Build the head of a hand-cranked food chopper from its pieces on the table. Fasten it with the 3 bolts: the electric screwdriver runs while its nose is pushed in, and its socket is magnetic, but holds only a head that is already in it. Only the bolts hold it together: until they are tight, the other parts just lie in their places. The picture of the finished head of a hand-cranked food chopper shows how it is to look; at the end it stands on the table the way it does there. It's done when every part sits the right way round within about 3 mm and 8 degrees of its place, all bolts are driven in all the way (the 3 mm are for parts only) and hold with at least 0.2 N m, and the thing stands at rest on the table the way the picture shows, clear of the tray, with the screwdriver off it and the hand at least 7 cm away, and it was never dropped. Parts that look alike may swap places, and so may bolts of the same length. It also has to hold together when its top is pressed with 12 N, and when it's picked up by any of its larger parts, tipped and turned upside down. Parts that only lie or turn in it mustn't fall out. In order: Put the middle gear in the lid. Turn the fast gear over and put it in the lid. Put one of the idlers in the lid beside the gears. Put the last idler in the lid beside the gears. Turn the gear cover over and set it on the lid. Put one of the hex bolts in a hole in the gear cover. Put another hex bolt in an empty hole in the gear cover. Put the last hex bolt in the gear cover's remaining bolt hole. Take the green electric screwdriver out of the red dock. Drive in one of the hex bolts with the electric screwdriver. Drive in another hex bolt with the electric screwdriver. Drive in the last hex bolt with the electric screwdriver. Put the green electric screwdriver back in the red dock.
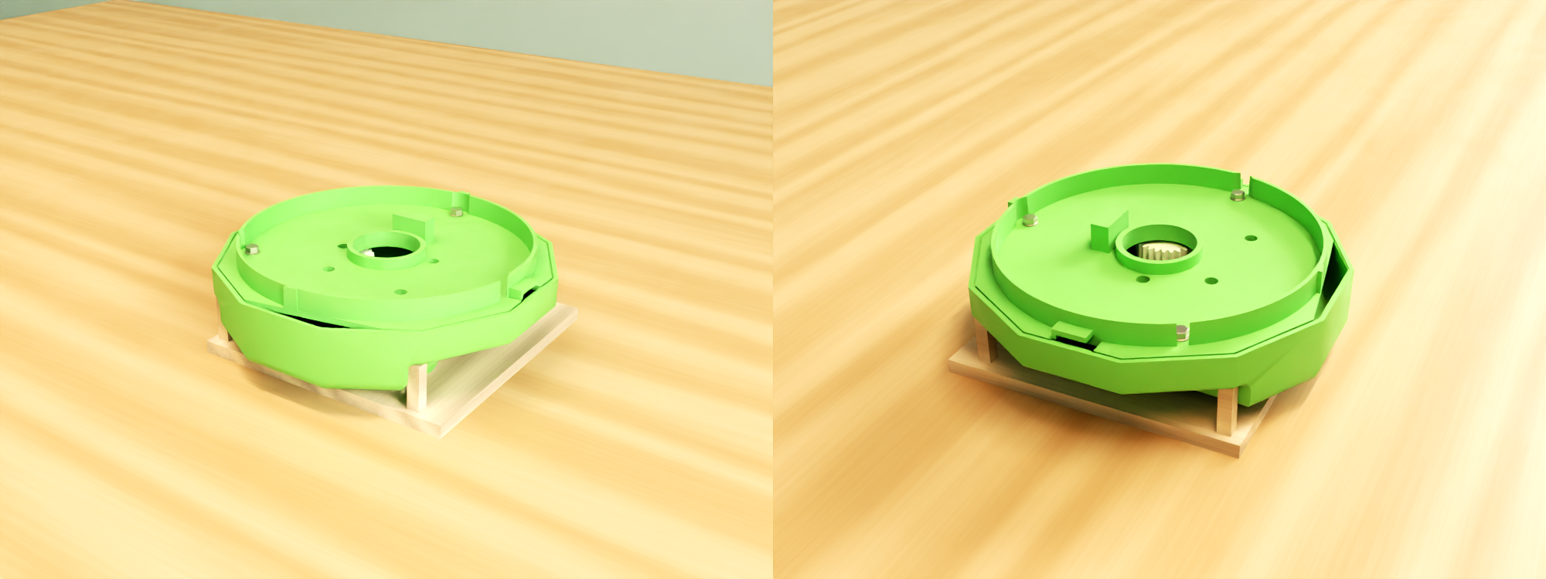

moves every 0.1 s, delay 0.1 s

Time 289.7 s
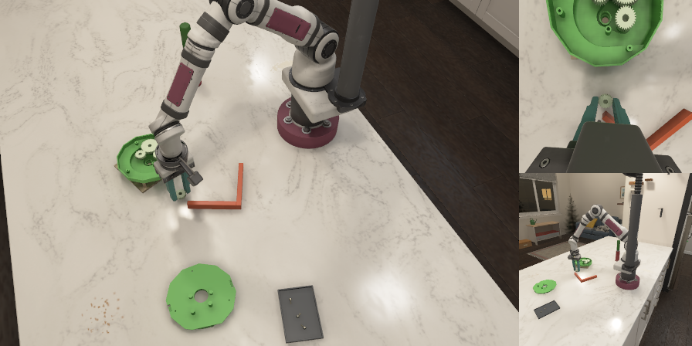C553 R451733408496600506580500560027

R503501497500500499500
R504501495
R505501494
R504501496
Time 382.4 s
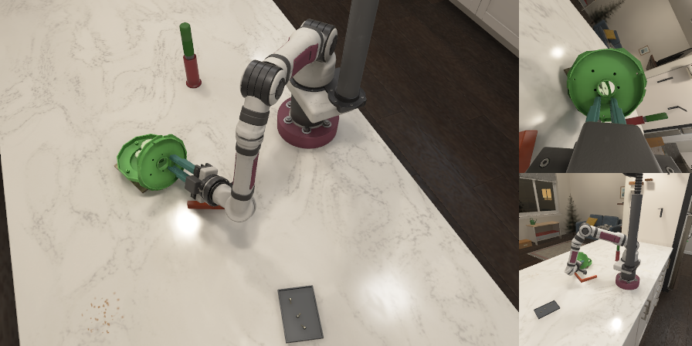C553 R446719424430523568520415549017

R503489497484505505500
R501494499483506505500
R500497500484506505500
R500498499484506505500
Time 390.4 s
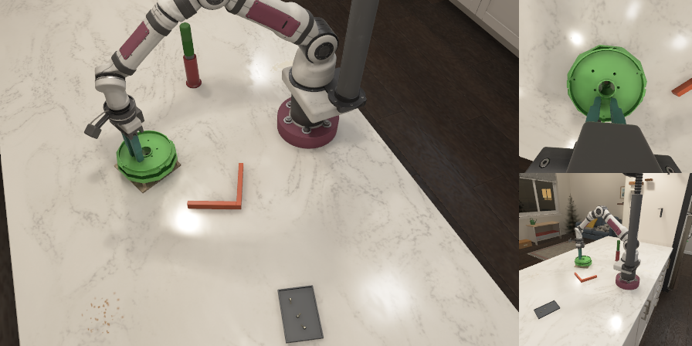C553 R423722430500600500571500430017

R500503499
R500503500
R500503500500499500500
R500503500
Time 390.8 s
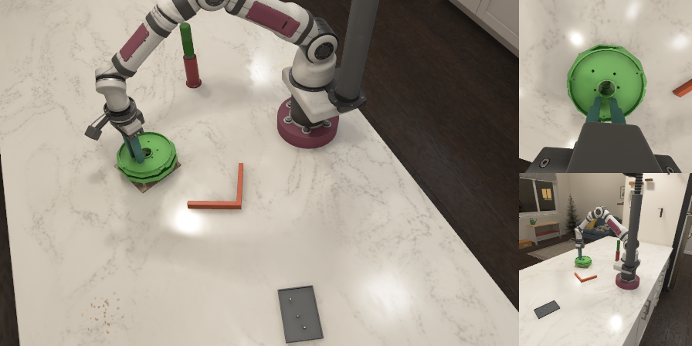C553 R423723430500600500571500430017

R499502500
hold
hold
hold
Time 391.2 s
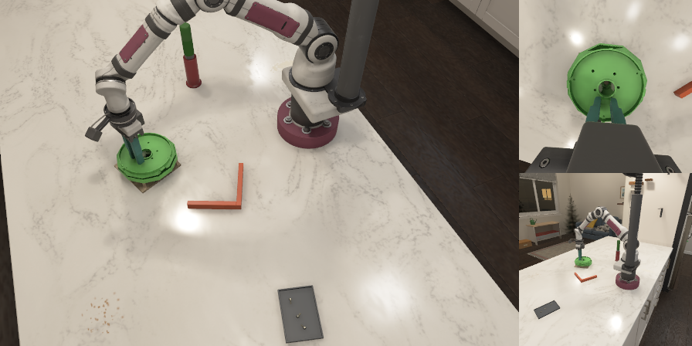C553 R423724430500600500572500430017

hold
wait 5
R501500500
hold
hold
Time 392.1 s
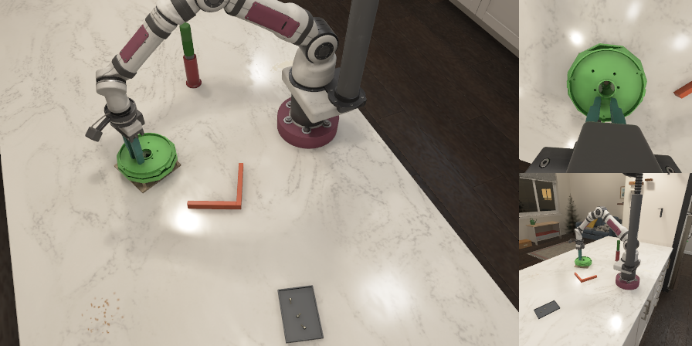C553 R423724430500600500572500431017

hold
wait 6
R500501500
R500502500
R500503500
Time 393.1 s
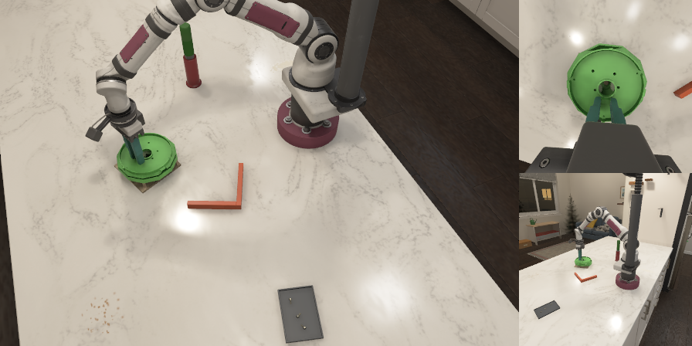C553 R423724430500600500572500430017

R500503500
hold
hold
R500501500
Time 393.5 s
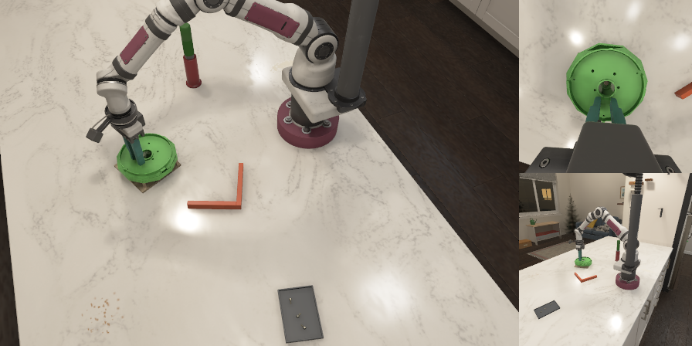C553 R423725430500600500572500431017

R500502500
R500503501
R500502501501500499500
hold
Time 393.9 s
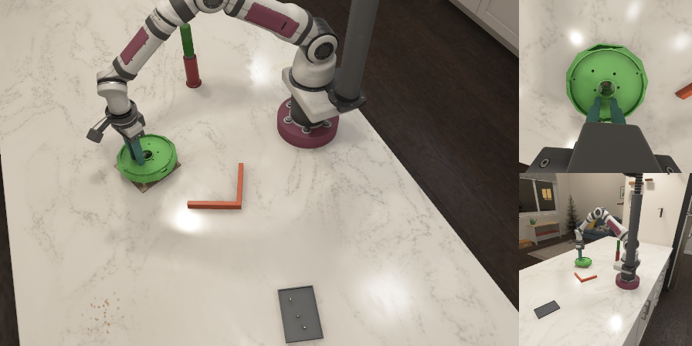C553 R423725430500600500572500430017

R499500500500500500500
R499501500
R499501499
R500502499
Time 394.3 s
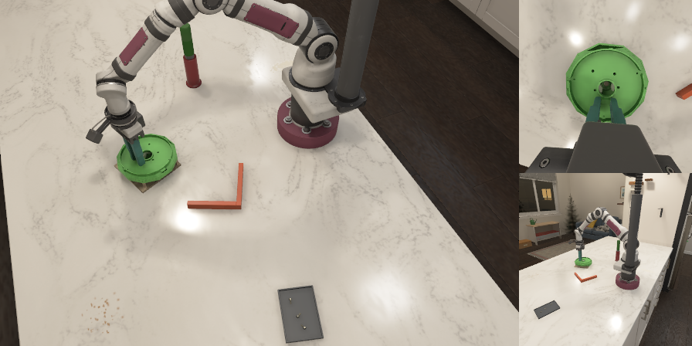C553 R423726430501600500572499430017

hold
hold
hold
R500501500
hold
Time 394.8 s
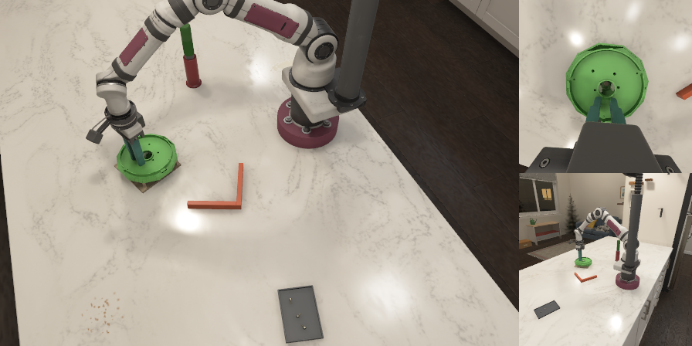C553 R423726430501600501572500430017

R500502500
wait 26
R502501499500498500500
R505501499500495500500
R508501498500491500500
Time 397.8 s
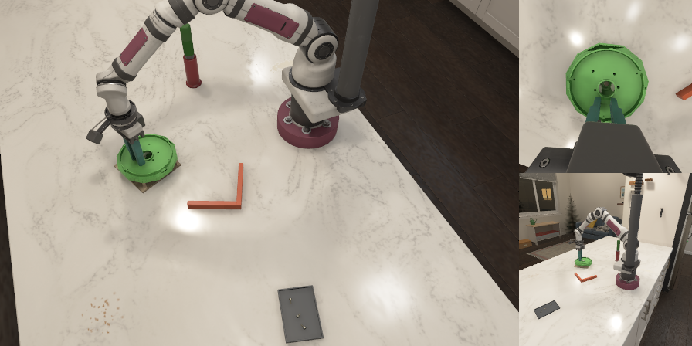C553 R423726430501600501573500431017

R511501497500487500500
R514500496500484500500
R515500496500482499500
R515500496500482499500
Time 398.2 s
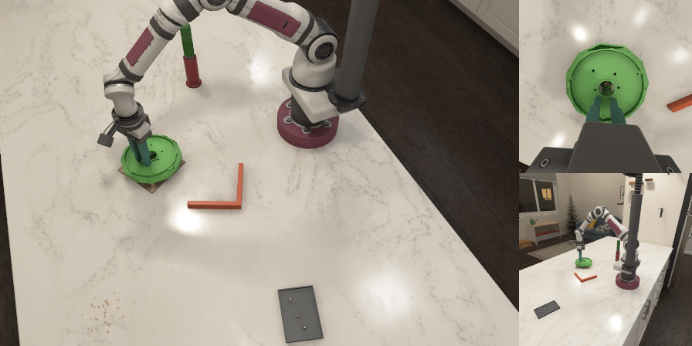C553 R428726429500600500584500445017

R515500497500482499500
R515500497500483499500
R516500497500483499500
R515500497500482499500
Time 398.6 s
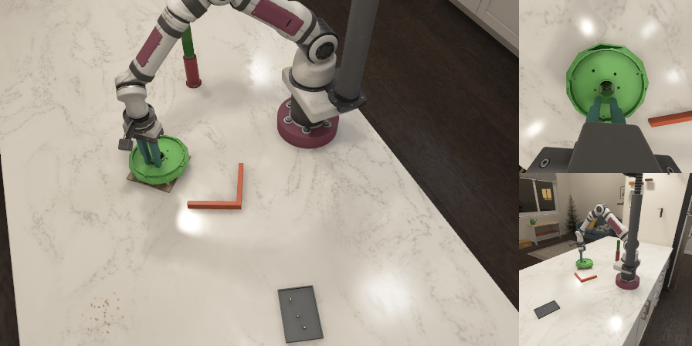C553 R434726427500600500595500470017

R514500497501482499500
R514500497501482499500
R515500498500482499500
R515500499500482499500
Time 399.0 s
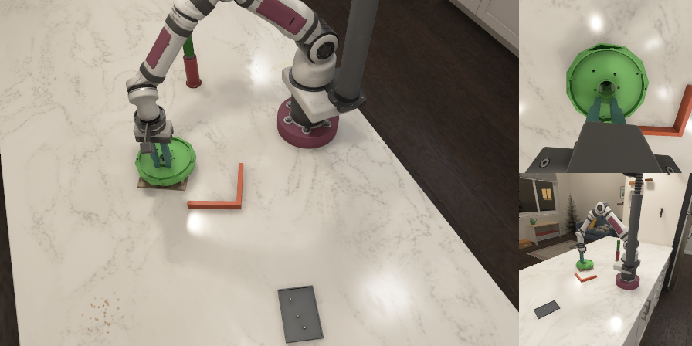C553 R441726426500600501600500497017

R514500498500482499500
R513500498500483499500
R513500499500483499500
R513500499500482499500
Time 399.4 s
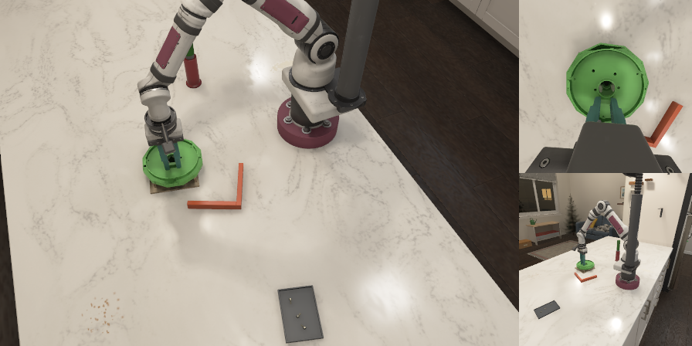C553 R447726425500600501597500524017

R513501499500482499500
R513501499500482499500
R513500499500482500500
R513500500501482499500
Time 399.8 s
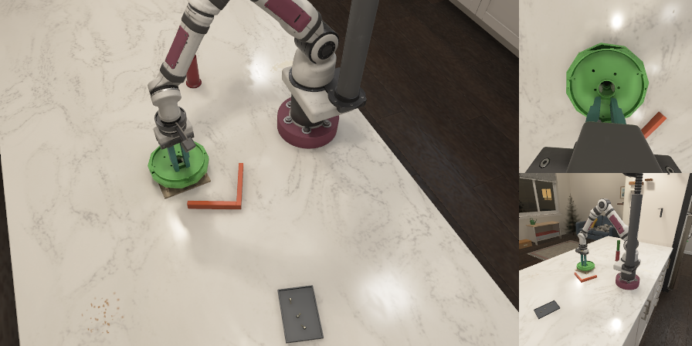C553 R452726424500600500587500549017

R512500500501483499500
R511500500500483499500
R511500500500482500500
R511500500500482500500
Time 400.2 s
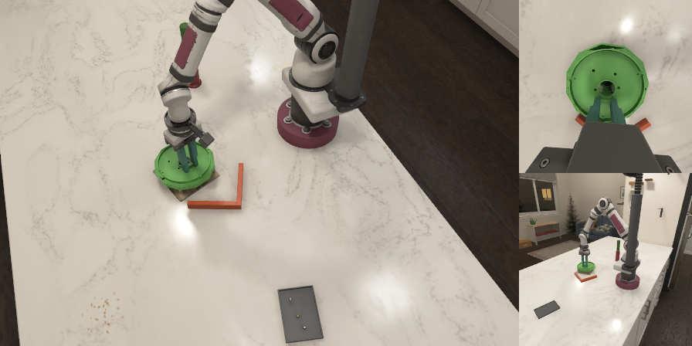C553 R458726424500600501571500571017

R511500501500482499500
R510500501501482499500
R509500501501482500500
R509500501500482500500
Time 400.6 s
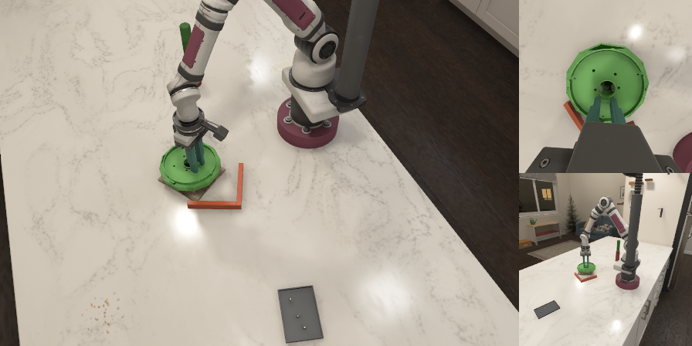C553 R462726424500600501549500587017

R509500501500483499500
R512500499500485499500
R516500497500489500500
R516500495500494500500
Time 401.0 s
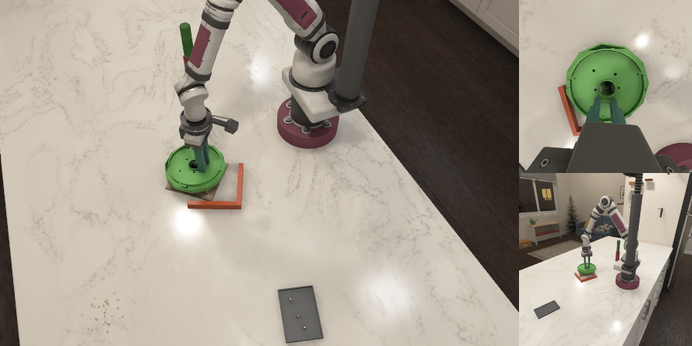C553 R467726424500600500525500597017

R514500495
R510500497
R504500499500500499500
hold
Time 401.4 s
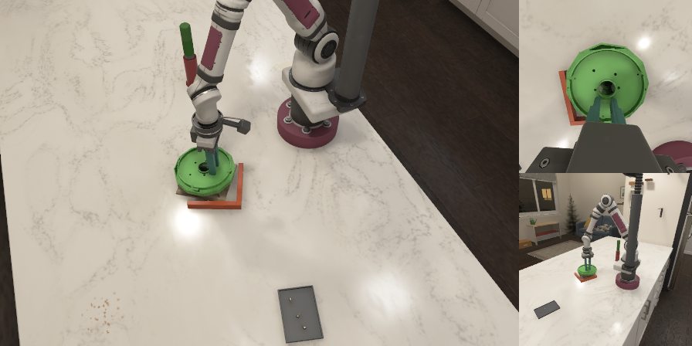C553 R472726422499600500519500598017

hold
hold
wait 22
R501501499
R502501498500501500500
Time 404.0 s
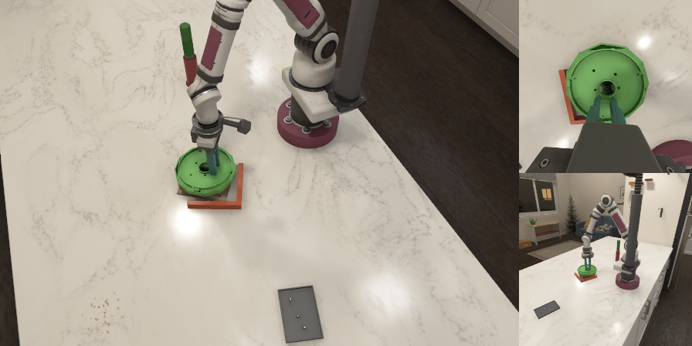C553 R473726422500600500519500598017

R503500497
R503500497500501500500
hold
hold
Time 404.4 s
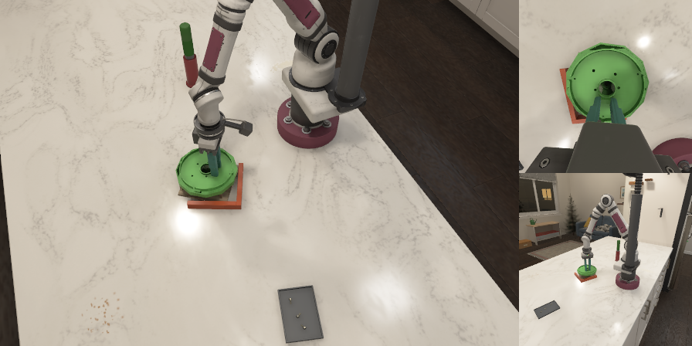C553 R474726421500600501521499598017

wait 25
R500499500500500500515
R500499500500500500509
R500500500
hold
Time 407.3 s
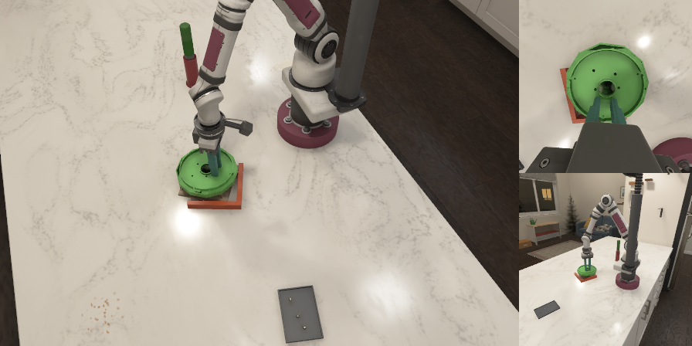C553 R474725421500600501521499598025

hold
R500496500
R500489500
R500486500
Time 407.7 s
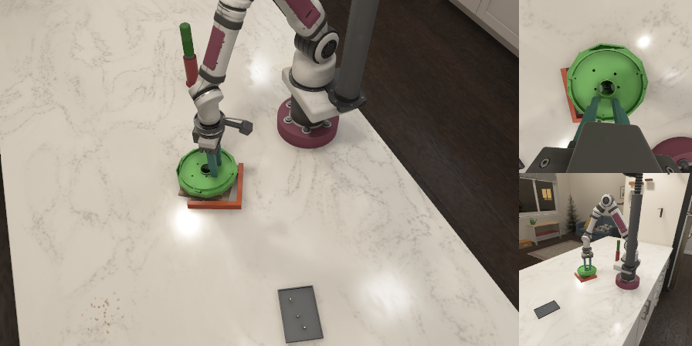C553 R474724421500600501521499598026

R500487500
R500491500
R500496500
hold
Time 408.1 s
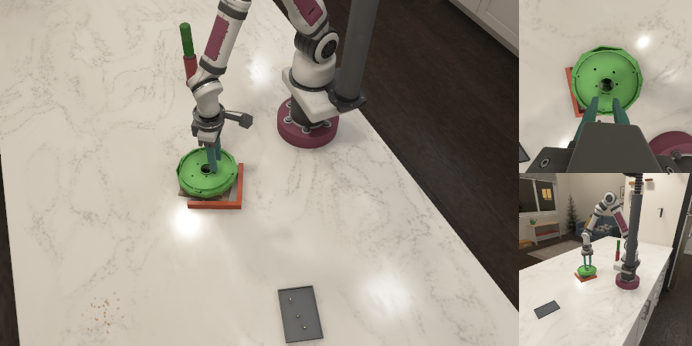C553 R474719421500600501521500598026

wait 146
R500499500
R503494498500500498500
R509491495499501496500
R522497489498504492500
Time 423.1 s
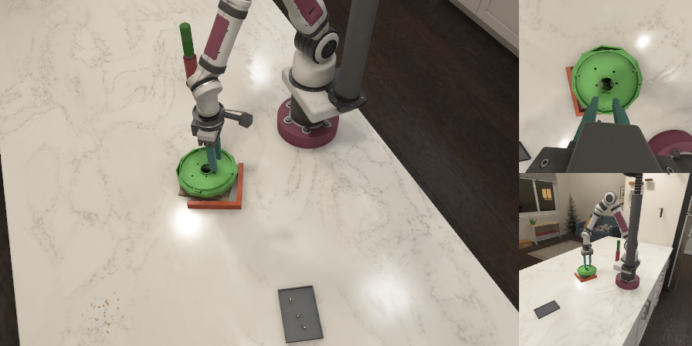C553 R474718421501600501521499598026

R534506482497506487500
R539509478496507485500
R540507476496507484500
R541505475495507483500
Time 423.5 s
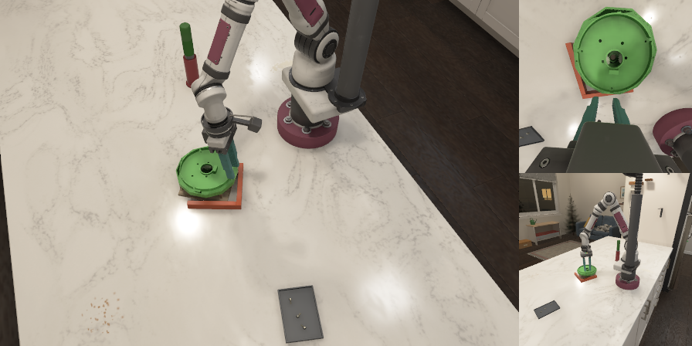C553 R487719414516599496529499596026

R540504473494508483500
R539502472494508483500
R537500471494508484500
R535498470493509485500
